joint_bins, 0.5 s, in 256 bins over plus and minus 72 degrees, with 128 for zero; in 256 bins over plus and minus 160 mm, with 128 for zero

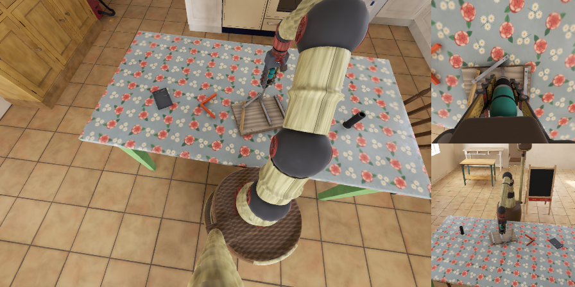R joints 29 21 24 82 0 53 -23, 579 -305 931, 0 -1 -100, -9 -100 1, 34. Torso joints 155. Base. Camera 35 169 1623, 38 -13 -92, -31 -95 0

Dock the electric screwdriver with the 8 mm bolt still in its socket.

128 128 128 128 128 128 128 0 128 128 128 128
